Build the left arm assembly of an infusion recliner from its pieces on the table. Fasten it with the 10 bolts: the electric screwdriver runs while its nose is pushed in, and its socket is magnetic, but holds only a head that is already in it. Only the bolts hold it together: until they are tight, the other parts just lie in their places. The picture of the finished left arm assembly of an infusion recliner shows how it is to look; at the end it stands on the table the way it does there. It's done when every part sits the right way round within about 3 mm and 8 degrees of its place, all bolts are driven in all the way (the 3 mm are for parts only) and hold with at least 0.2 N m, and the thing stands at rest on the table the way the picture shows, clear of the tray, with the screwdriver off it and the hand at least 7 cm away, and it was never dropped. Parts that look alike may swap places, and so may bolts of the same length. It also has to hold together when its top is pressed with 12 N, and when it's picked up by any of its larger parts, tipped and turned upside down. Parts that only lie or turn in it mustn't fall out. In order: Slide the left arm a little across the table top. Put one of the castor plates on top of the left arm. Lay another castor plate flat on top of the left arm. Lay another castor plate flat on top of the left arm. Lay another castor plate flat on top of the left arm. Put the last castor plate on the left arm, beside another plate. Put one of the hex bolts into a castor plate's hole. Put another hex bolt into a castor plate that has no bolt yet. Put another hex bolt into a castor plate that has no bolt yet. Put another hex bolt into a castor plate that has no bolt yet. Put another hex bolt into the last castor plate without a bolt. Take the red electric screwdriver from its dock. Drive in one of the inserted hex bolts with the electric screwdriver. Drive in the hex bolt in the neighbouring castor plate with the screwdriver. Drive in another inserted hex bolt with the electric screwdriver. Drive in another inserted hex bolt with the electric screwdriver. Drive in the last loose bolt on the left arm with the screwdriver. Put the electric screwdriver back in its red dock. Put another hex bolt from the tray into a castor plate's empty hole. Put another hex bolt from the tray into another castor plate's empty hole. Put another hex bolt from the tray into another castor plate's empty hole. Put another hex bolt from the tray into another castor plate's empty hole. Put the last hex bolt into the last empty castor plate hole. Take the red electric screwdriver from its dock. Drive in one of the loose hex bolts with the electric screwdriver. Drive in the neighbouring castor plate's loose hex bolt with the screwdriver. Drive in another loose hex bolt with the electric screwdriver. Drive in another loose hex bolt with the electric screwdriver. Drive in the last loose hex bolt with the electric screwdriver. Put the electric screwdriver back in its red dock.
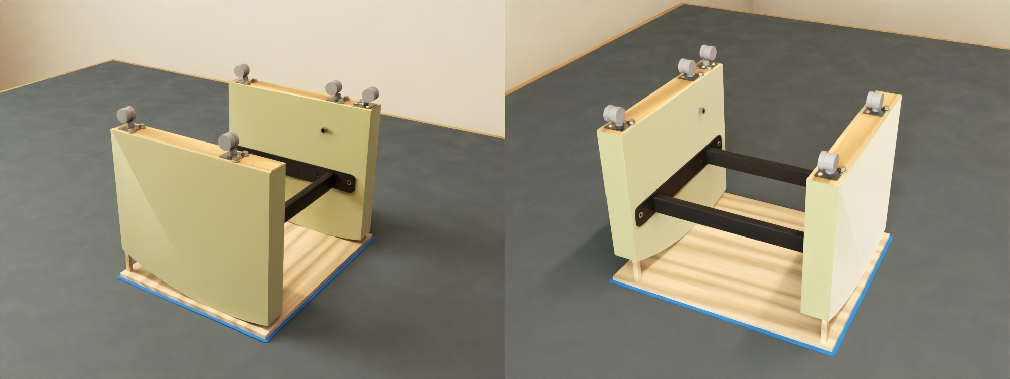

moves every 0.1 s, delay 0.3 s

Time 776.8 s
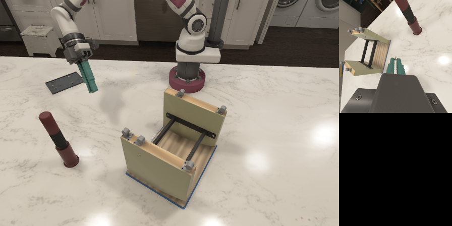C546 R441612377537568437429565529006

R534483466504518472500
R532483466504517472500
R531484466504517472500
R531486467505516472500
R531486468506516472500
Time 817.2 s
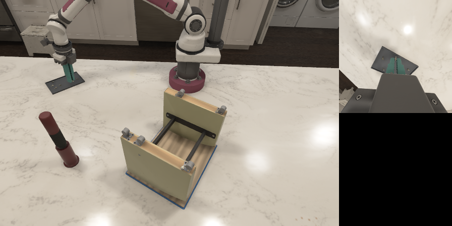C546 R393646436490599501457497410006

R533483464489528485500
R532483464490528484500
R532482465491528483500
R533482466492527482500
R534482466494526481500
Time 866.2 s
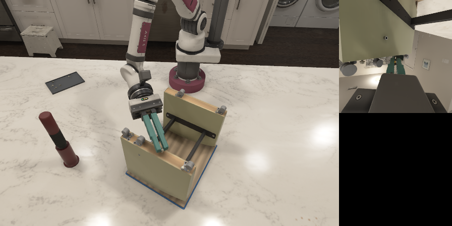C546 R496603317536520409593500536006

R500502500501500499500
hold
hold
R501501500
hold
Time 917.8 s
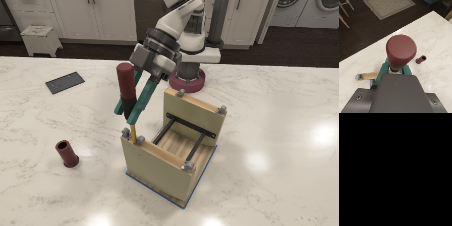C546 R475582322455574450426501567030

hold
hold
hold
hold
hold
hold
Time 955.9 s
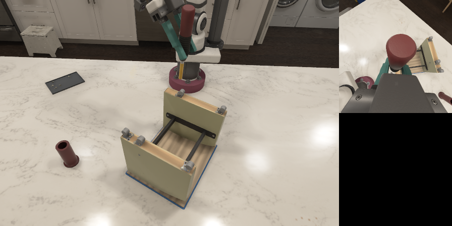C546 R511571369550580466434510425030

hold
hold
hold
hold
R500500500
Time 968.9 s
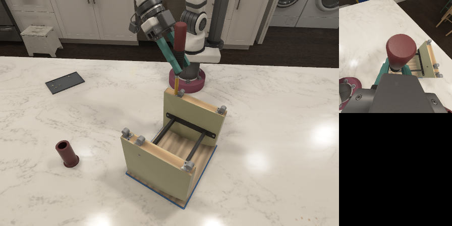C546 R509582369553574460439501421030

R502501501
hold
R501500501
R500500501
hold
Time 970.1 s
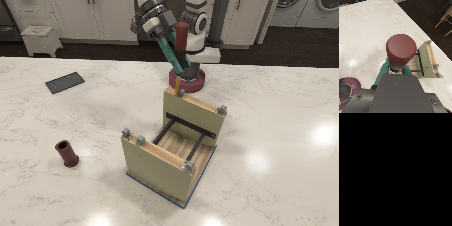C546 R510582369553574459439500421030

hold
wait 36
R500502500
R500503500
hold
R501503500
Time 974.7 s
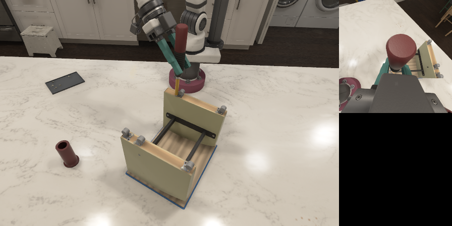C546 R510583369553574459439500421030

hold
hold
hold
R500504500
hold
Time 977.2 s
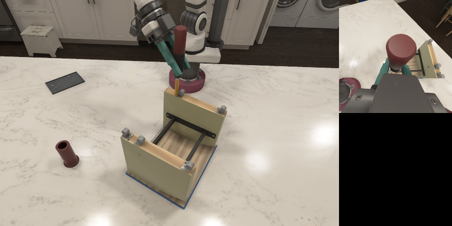C546 R510584369554574459439501421030

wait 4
R499500500
R499492500
R498483500501500501500
R495473499504503501500
R489473497508507502500
R477488495514515503500
R468504494519521505500
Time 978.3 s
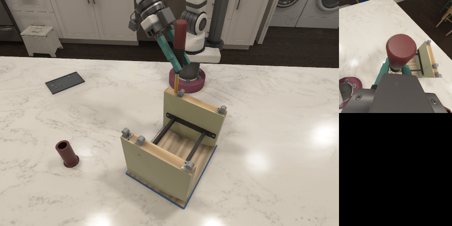C546 R509579369553575460438502421030

R463512492520525507500
R461514491518526509500
R460515491515527510500
R458516491513528511500
R456515491510529512500
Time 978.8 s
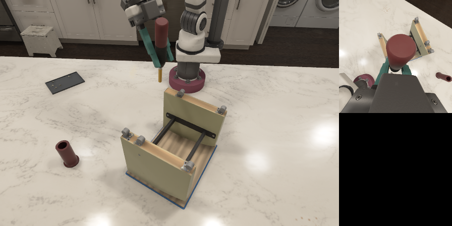C546 R494577366534589471415516449029

R455513490508529513500
R454511489505528513500
R454509488502528514500
R454508486499528514500
R455507485496527514500
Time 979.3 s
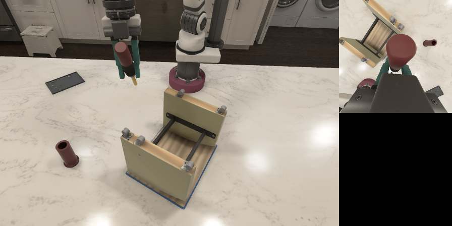C546 R471585361503598482400504501029

R454506483494527514500
R455507481491526514500
R456508480488524513500
R458508479485522512500
R459508477482521511500
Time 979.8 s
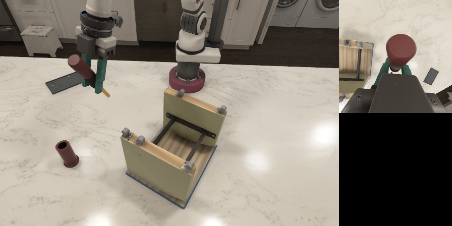C546 R447590353472595485415483550029

R461510476481519509500
R464513477480517507500
R470520480481514506500
R482535487487508503500
R493547494494503501500
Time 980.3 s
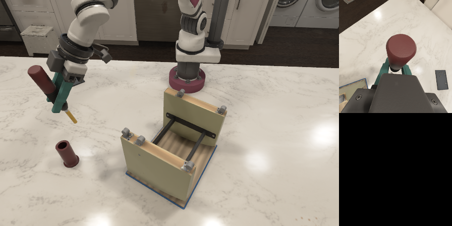C546 R424595342447581476445489583030

R499549498
R501545500
R501536501
R501526500
R501517500
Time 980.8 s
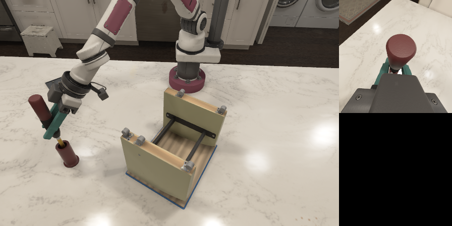C546 R417616337441575470455501589030

R500510500
hold
R500501500
hold
hold
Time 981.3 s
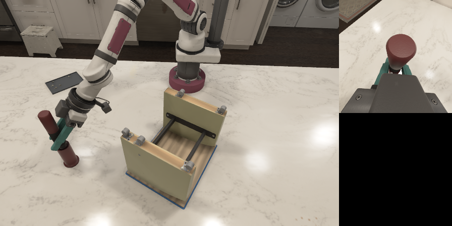C546 R417627337441575469455501589030

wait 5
R501501500
hold
R500503500500500500527
hold
hold
R501500500
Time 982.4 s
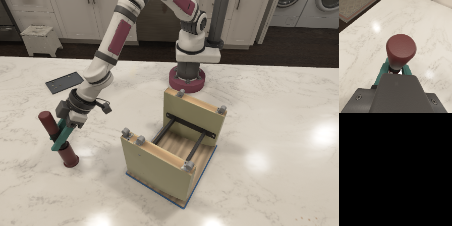C546 R417627337441575470455501589030

hold
hold
hold
R501498501
R504495503
R509491505
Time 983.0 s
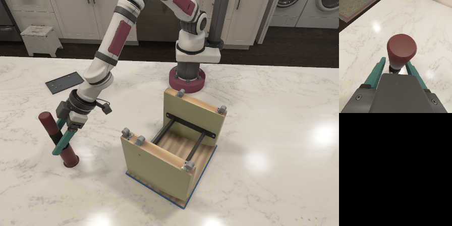C546 R417628337441575469455501589057

R513486506
R515483507
R516482507
R513485507
R509489506
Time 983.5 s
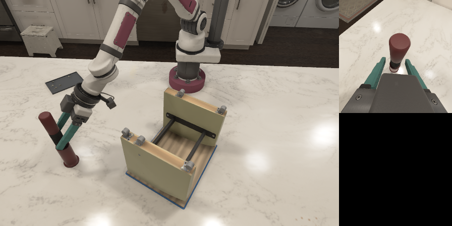C546 R422623339441574469455501589057

R505494503
R502498501
hold
hold
hold
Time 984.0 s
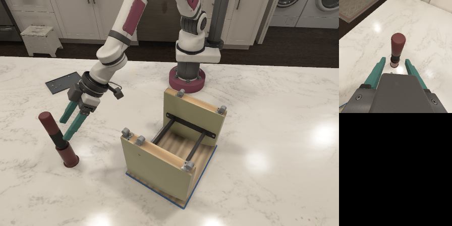C546 R427617342441575469455501589057

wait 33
R501499500
R503496502
R505493506500501500500
R508492517501504501500
R509494529503508501500
R503500542505513500500
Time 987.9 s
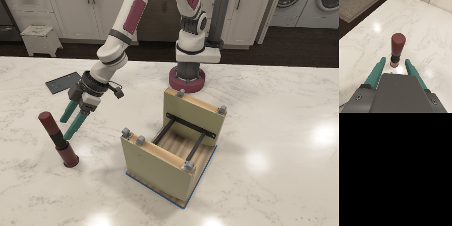C546 R427616342441575469455501589057

R497507552506517499500
R491511556507519498500
R487513556507520497460
R484513555507520495460
R483512554506519493460
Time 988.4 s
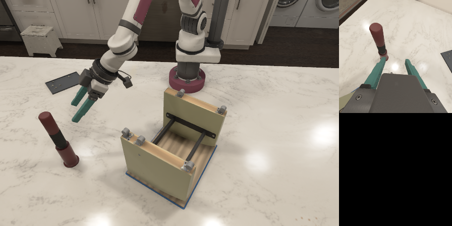C546 R430614359437576484471496596057

R480513553505518492500
R477515551504517491469
R476515548503516489500
R475515544501515488500
R474516541499514488500
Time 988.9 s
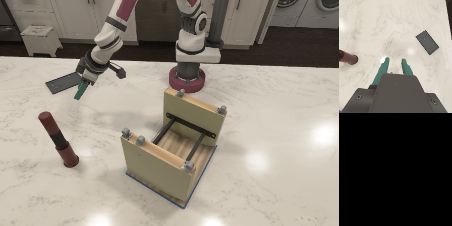C546 R422621388444582512503487599028

R473516540498513488500
R472514538496511488500
R471512536494510488500
R469512532492509489500
R468513529491507490500
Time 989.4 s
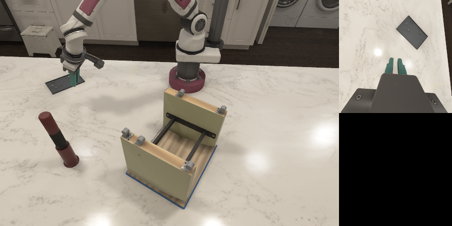C546 R409629411469592524526484595011

R469514526491506492500
R471513522491505493500
R473514517491504495500
R474516513492503496500
R479517510494502498500
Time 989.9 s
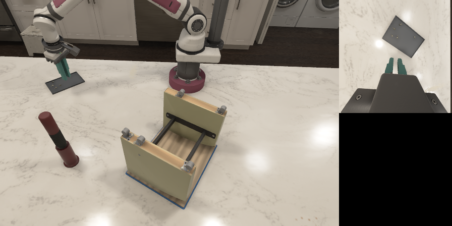C546 R393636427492599513538491592011

R485516507496501499500
R491514503
R496512500
R499508499
R499503500
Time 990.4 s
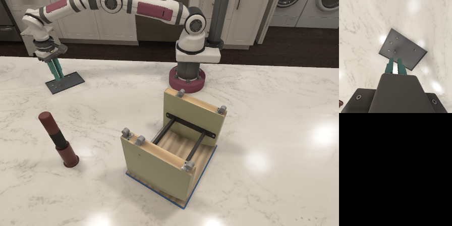C546 R382644434500600500542500591011

hold
hold
hold
hold
hold
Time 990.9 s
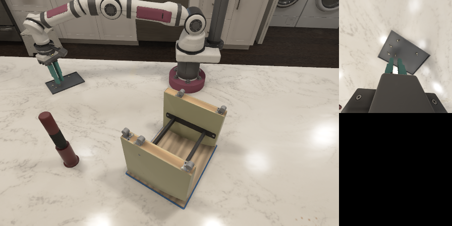C546 R381647434500600500542500591011

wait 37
R500503500
R500506500
R499509500
R499511500499501500500
R499509499
R499506499
R499504500
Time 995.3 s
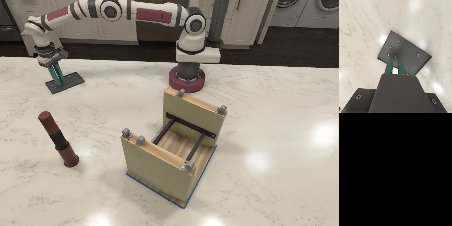C546 R381650434500600500542500591011

R499502500
R499501501
R499502501
hold
R500502500
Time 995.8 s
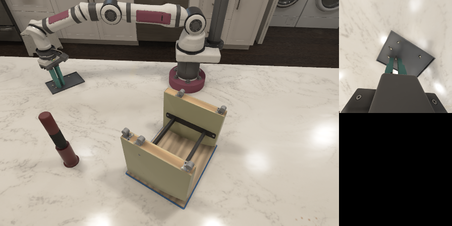C546 R380653434500600499543501590011

R500501500500500500489
hold
hold
hold
hold
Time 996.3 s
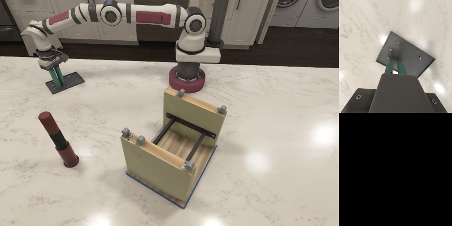C546 R380653434499600499543501590011

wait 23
R500497499
R501491498
R507485494499499498500
R516480487498497496500
R527477480497496493500
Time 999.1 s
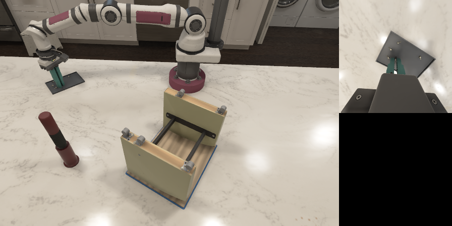C546 R380653434499600499543501590006

R536475475496495491500
R542476472495494489500
R545479469495494488500
R545480469495494487500
R546480469495494487500
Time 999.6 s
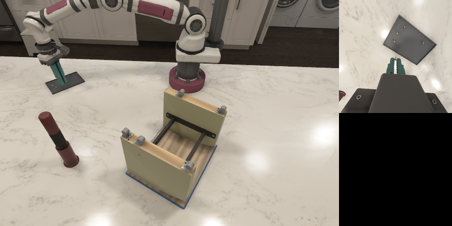C546 R390642426507600495538502593006

R547479469496494487500
R547479471496494487500
R548480473496494487500
R549481474496494487500
R549481475497494487500
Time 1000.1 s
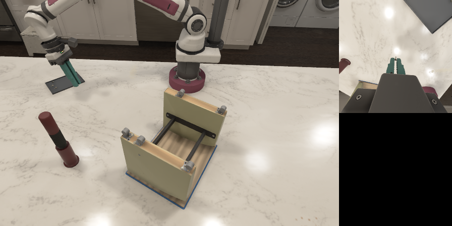C546 R414631409527596489528503596006

R549480475497494487500
R549479475497494487500
R550478475498494487500
R550478476498494487500
R550480477498494487500
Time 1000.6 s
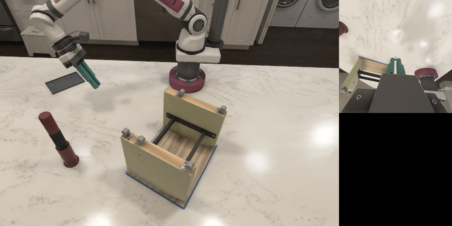C546 R439621395548587487518504598006

R549480478499495486500
R549480479499495486500
R550479480499495487500
R551479481500495487500
R550479481500495486500
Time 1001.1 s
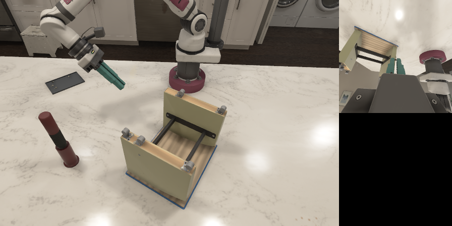C546 R465610383567574491509504600006

R549481481500495486500
R550483482501496486500
R551484484502496487500
R551487485502496487500
R551491484502496486500
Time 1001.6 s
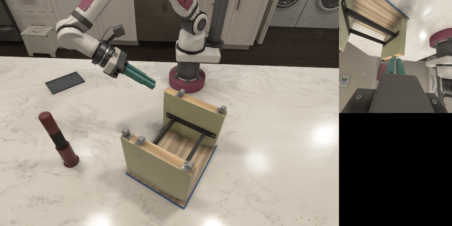C546 R491599372582557498500504600006

R550499485502496487500
R548507487502496488500
R538514491502498490500
R526520495502499494500
R513520498501500497500
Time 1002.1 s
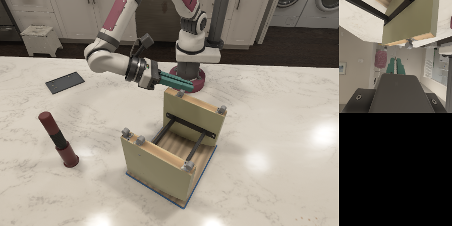C546 R519594363593537507492501600006

R504515499
R501509499
R500504499
hold
hold
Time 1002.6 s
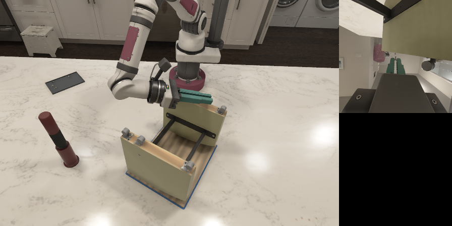C546 R531603361596526511489499599006

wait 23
R499502499
R499503499499500500500
hold
R500501500
hold
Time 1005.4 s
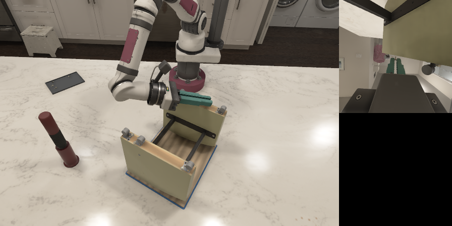C546 R530604360596527511489499599006

R499501500
R499501500
R499501500
R499501500500500500514
hold
hold
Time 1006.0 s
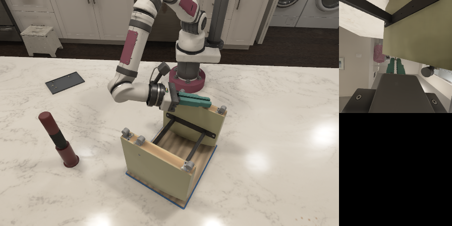C546 R530605360596527510489500599006

hold
hold
R500500500500501503500
R500500500499504506500
R499499500499508511500
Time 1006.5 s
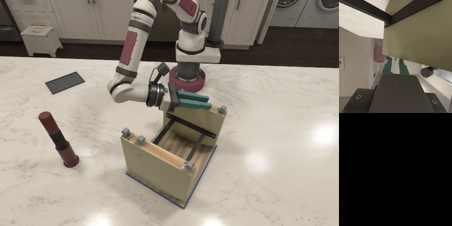C546 R530605360596527510489500599020

R498499500499511516500
R497498499500513521500
R497498499502515524500
R497498500503517525500
R497498501504517526500
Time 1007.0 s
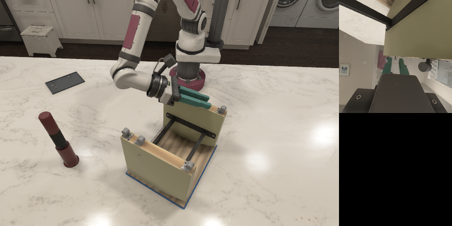C546 R530605360591541500500500600020

R497498501506516525500
R497499502508516524500
R498499502508515522500
R499499501508514520500
R500499500510514519500
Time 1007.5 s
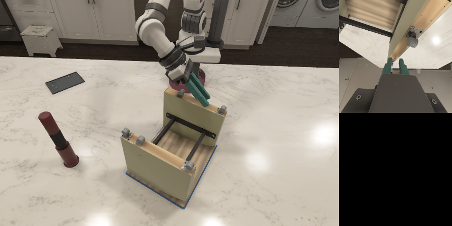C546 R528604360560578481530500596020

R500499500511514518500
R500499501511514517500
R500499501510513516500
R500499500509511513500
R500500500508509510500
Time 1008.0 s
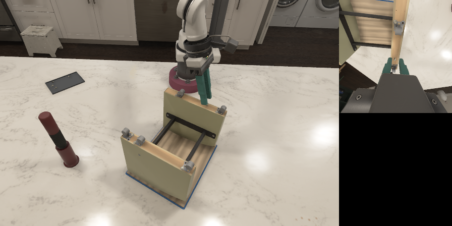C546 R527604361522597486553500584020

R500501501505506506500
hold
hold
hold
hold
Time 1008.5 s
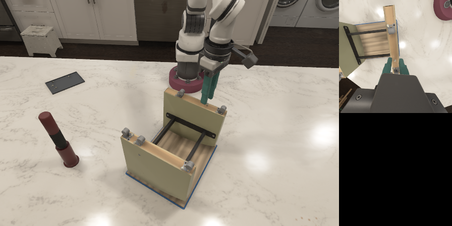C546 R527603361499600500568501573020

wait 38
R500502500
R500505500
R500506500
R499506499
R499504499
